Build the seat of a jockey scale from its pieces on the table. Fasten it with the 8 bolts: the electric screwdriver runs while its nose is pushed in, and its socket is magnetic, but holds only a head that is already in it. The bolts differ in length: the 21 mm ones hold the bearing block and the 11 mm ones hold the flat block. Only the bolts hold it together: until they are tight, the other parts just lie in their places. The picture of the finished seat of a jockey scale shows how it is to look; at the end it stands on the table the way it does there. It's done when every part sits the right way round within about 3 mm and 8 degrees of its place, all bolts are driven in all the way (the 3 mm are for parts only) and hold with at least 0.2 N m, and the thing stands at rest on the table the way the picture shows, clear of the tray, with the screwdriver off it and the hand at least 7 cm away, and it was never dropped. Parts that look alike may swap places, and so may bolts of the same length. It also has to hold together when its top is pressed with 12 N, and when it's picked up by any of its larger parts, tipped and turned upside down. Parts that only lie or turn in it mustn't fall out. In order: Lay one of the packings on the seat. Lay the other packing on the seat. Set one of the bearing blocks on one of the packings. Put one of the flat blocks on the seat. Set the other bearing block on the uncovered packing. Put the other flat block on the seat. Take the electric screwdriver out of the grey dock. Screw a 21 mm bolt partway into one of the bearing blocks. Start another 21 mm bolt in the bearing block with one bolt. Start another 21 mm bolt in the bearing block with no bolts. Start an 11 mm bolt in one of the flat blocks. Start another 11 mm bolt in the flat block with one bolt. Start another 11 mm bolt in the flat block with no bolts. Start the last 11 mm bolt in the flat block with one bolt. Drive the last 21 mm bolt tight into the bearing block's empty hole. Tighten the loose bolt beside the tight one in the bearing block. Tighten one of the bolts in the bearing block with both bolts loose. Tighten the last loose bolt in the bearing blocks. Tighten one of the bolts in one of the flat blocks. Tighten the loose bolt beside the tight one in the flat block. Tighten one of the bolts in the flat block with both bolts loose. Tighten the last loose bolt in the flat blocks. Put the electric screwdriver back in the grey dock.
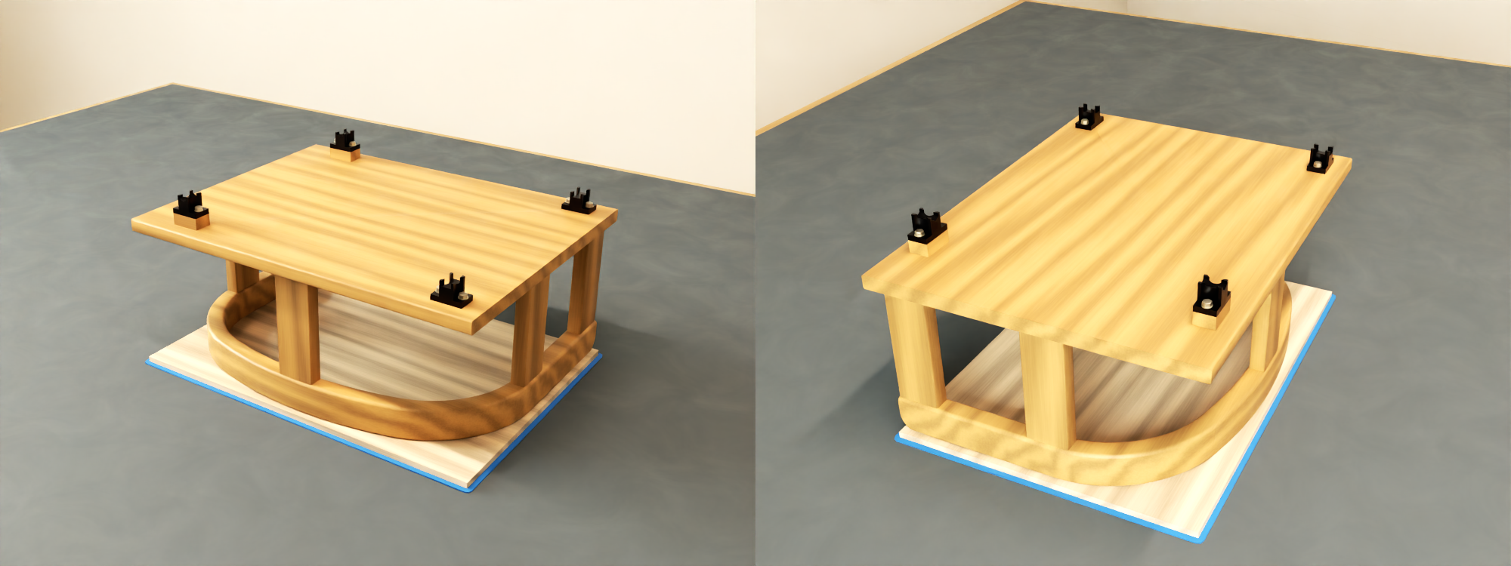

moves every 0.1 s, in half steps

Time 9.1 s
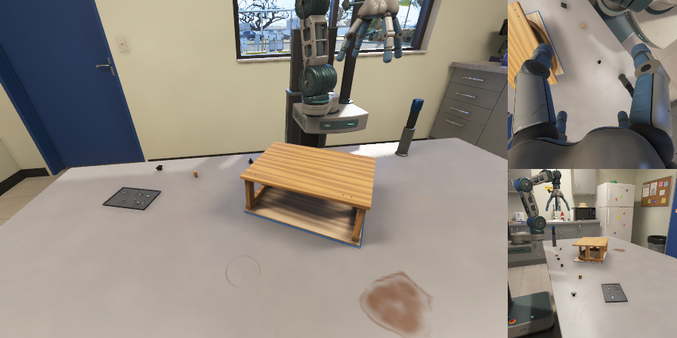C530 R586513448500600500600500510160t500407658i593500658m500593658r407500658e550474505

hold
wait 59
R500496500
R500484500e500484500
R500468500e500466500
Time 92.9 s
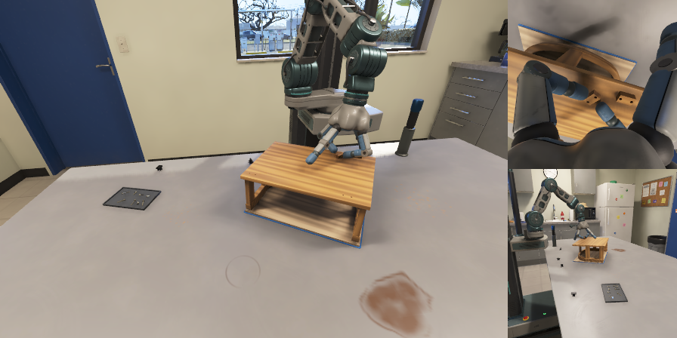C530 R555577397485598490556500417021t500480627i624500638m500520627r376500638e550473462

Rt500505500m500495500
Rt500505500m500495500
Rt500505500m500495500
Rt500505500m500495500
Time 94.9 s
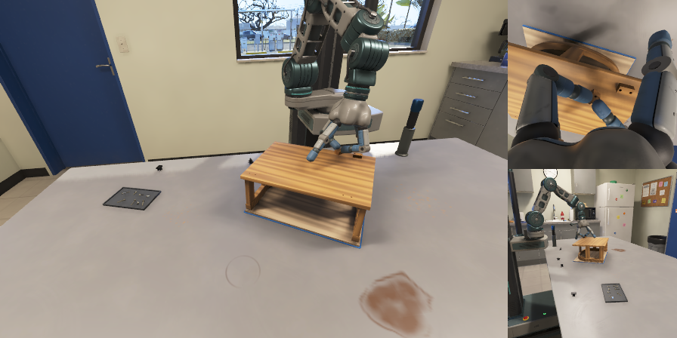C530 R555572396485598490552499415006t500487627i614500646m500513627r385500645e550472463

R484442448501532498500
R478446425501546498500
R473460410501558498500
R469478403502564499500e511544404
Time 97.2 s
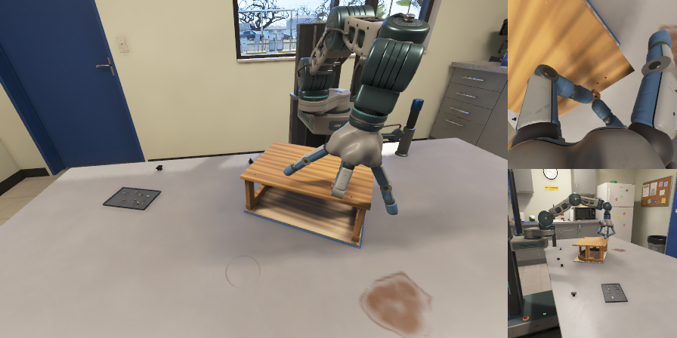C530 R540573353484598507457499410006t500487627i614500646m500512627r386500647e556496417

R512502497
R515504494
R517504493
R517504495500502500500
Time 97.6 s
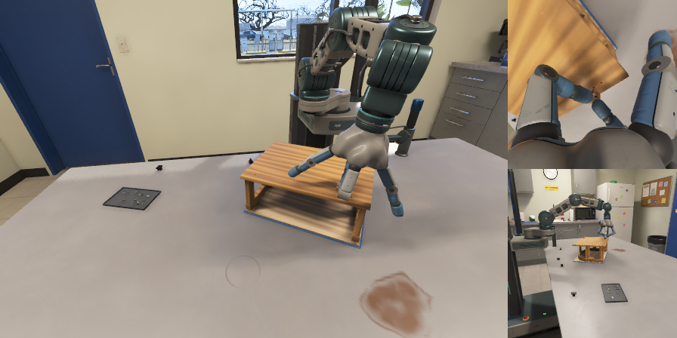C530 R543574352484598507457499410006t500487627i614500646m500512627r386500647e557496416

R515506496
R514508496
R508510498
R504510499
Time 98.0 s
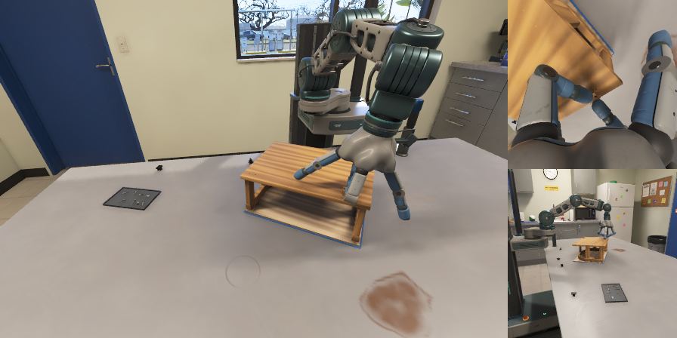C530 R546575351484598507456499410006t500487627i614500646m500512627r386500647e559497415

R500510500
R500508500
hold
R500504500
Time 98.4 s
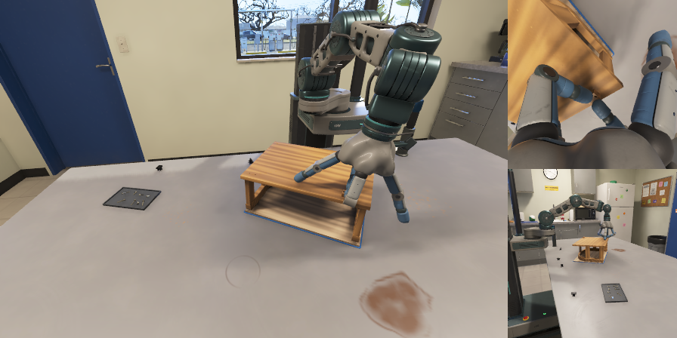C530 R546577351484598507456499410006t500487627i614500646m500512627r386500647e558498415

Rt500501500
hold
hold
hold
hold
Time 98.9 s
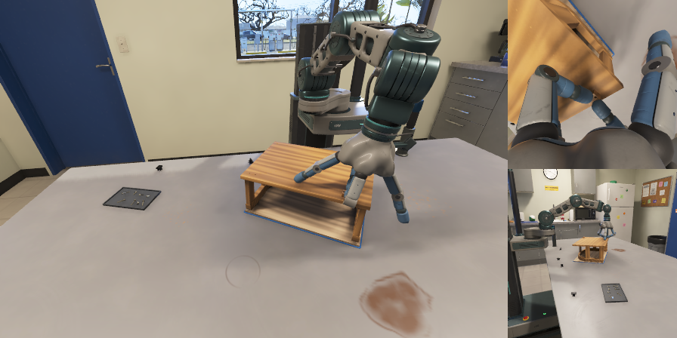C530 R546577351484598507456499410006t500488627i614500646m500512627r386500647e558498415

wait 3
Rr499500499
Ri502500499r498500499
Rt500498500i503500498m500502500r497500498
Rt500494500i503500497m500506500r497500498
Rt500488500i505500496m500513500r495500496
Rt500490500i506500495m500511500r494500495
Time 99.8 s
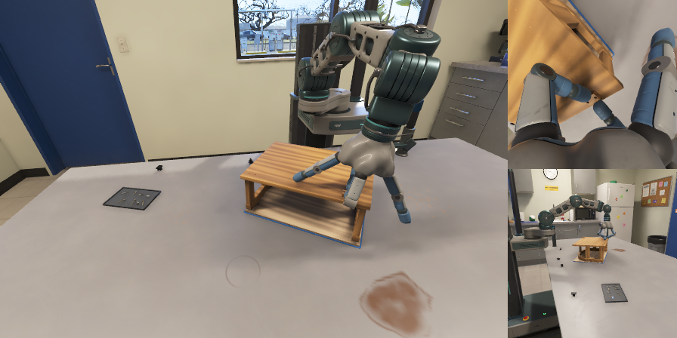C530 R546578351484598507456499410016t500482627i617500644m500517627r383500644e558498415

Ri506500495m500506500
Rr496500496
Ri502500498r497500497
Ri502500498
hold
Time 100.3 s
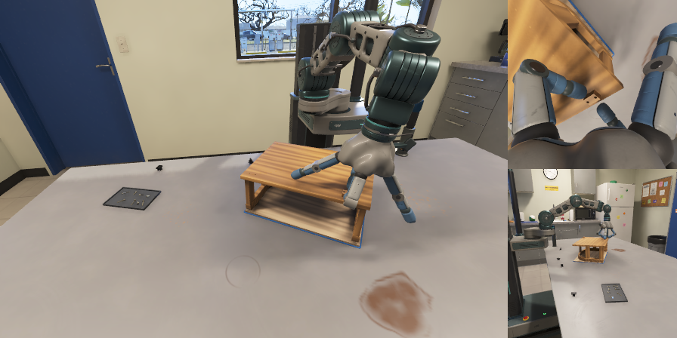C530 R546578351484598507456499410029t500476627i624500639m500524627r376500639e558498415

hold
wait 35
R500496500
R500490500
R500478500499500498500
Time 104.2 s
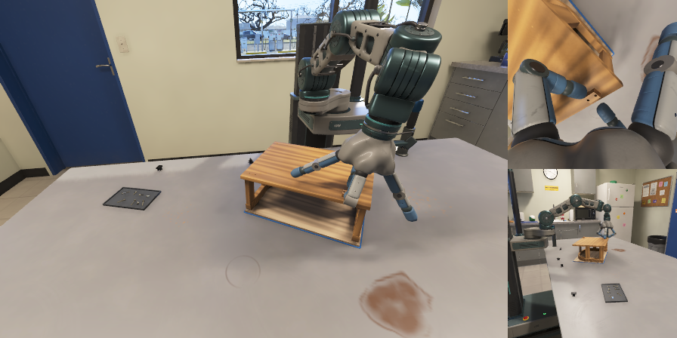C530 R546576351484598507456499410029t500476627i624500638m500524627r376500638e558498415

R500460500498500494500
R499446498495500489500e479490516
R498438499491500482500
R496440501490500480500
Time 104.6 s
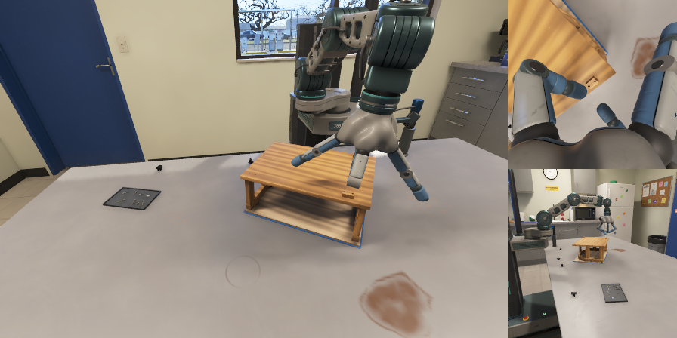C530 R546564351493600502456499410029t500476627i624500638m500523627r376500638e554496419

R496456501493500483500e454544521
R500478500497500490500
R500492500
R498494501499500498500
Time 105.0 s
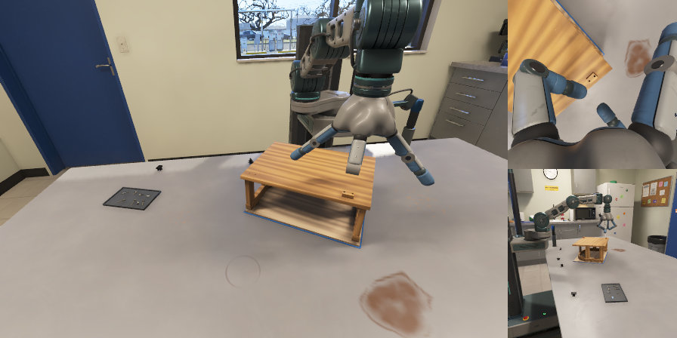C530 R546560351499600500456499410029t500476627i624500638m500523627r376500638e548501422

hold
hold
Rt500501501m500500501
Rt500496508m500505508
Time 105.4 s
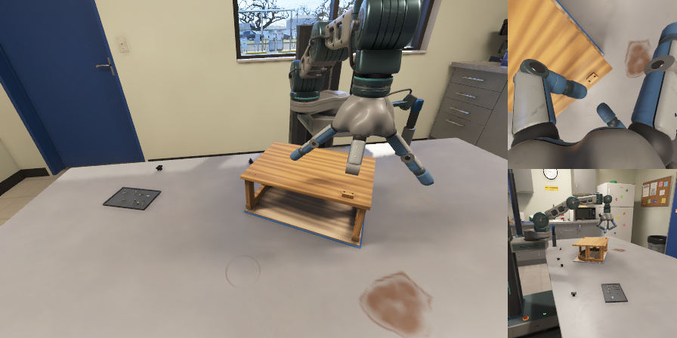C530 R546560351500600500456500410028t500476628i624500638m500524627r376500638e547502422

Rt500479524m500522525
Rt500456530m500549531
Rt500442522m500558524
Rt500451508m500551509
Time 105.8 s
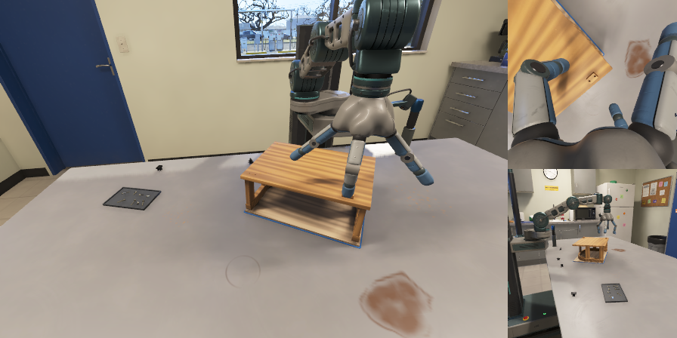C530 R546560351500600500456500410127t500426660i624500638m500572660r376500638e547503422

hold
Rt500488498m500514497
hold
hold
Rm500501500
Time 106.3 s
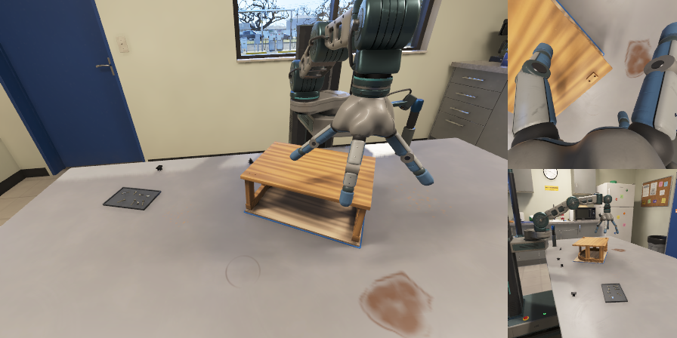C530 R546560351500600500456500410160t500406657i624500638m500594657r376500638e547503422

hold
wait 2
R501500496 B498500500
R501500487 B495500500
R504498482 B492500500
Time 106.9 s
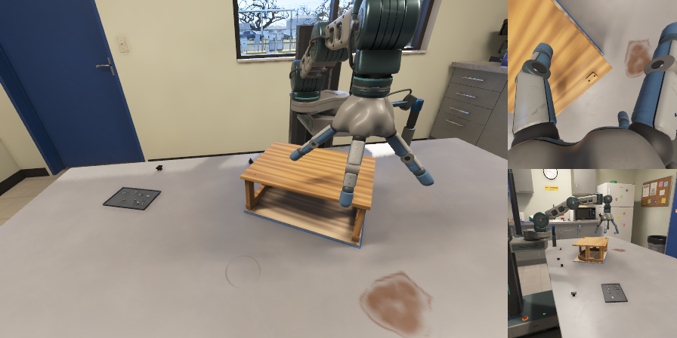C530 R545560350500600500456500410160t500406657i624500638m500594657r376500638e547503422

R504500478 B489500500
R504500476 B488500500
R502500477 B488500500
R502500479 B489500500
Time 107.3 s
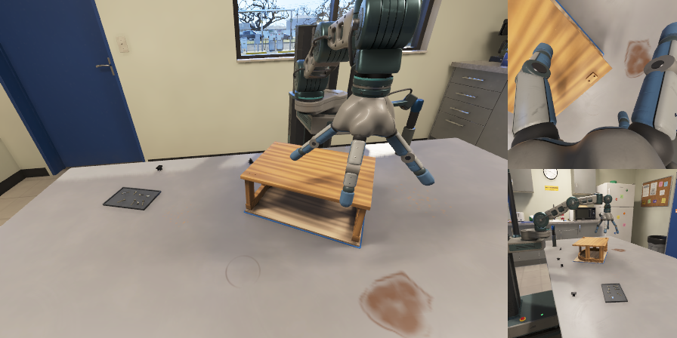C530 R546560351500600500456500410160t500406657i624500638m500594657r376500638e549503422

R502500485 B491500500
R501500489 B495500500
hold
hold
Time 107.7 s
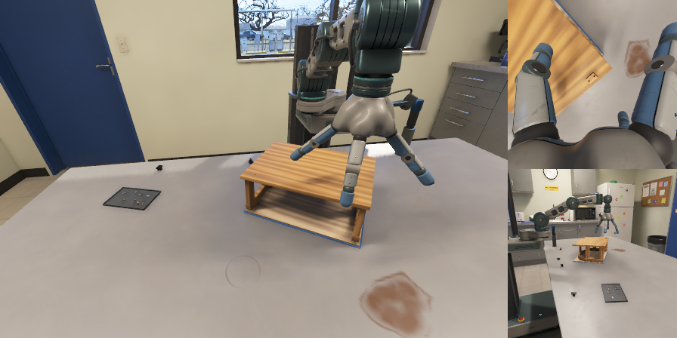C530 R546560350500600500456500410160t500406657i624500638m500594657r376500638e551503422

hold
hold
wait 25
Rt500504500m500496500
R499500504500498500500t500512500m500488500
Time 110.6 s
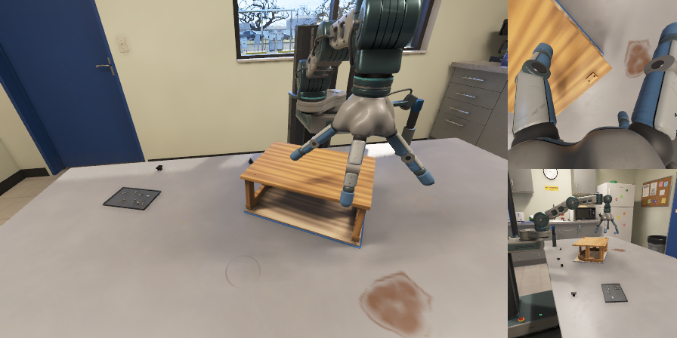C530 R546560351500600500456500410160t500407658i624500638m500593658r376500638e551502422

R499500511500496500500m500488500
R492500533500490500500t500511500m500489500
R487498559500482500500t500511500m500489500
R479496582500476500500t500511500m500489500
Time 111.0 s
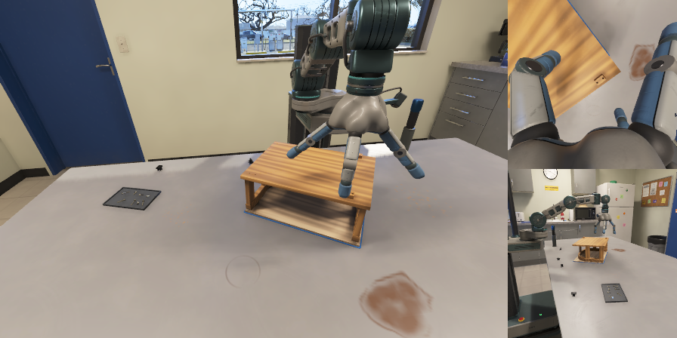C530 R544560357499600500463499407138t500422658i624500638m500579658r376500638e547501430

R478496595502472499500t500511500m500489500e457488593
R480496601501470498500t500511500m500489500
R481498605501470498500t500511500m500489500
R479502605502470499500t500511500m500489500
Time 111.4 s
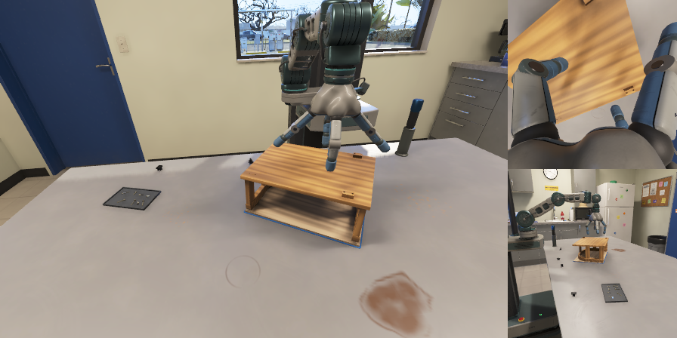C530 R540559379499600499484499401111t500436658i624500638m500566658r376500638e539496452

R480502603502470499500t500511500m500489500
R478500603502470499500t500511500m500489500
R480498603502470499500t500512500m500489500
R482500600504470499500t500512500m500488500
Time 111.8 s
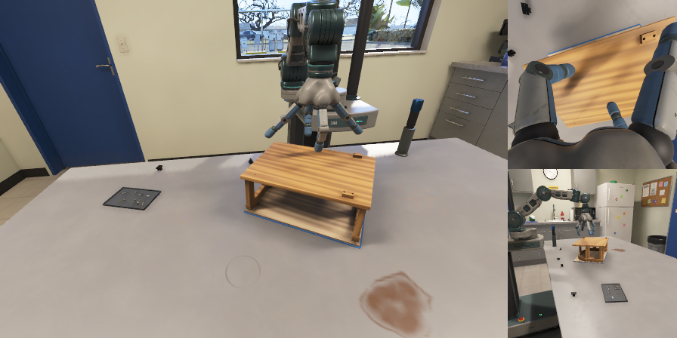C530 R535560401499600499507499400085t500449658i624500638m500554658r376500638e538487474

R479502597504470499500t500513500m500488500
R477502598502470499500t500513500m500487500
R480498601502470499500t500513499m500487499e504470590
R480498603502470499500t500513499m500487499
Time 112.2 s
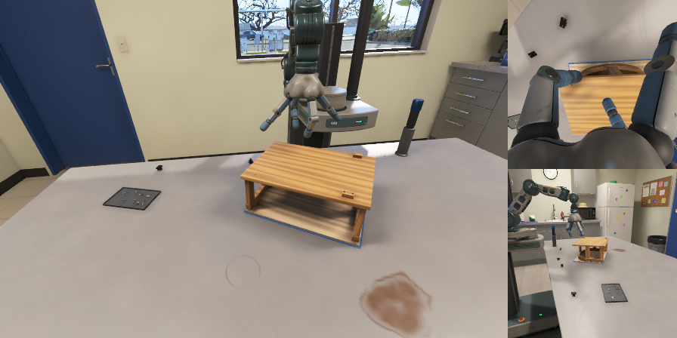C530 R531560423499600499530499404055t500465658i624500638m500539658r376500638e539478493

R476500602502470499500t500512500m500487500
R476502596502472499500t500505500m500488500e500458575
R481514590502474499500t500504500m500495500
R483538569504480499500t500501500m500498500e496480540
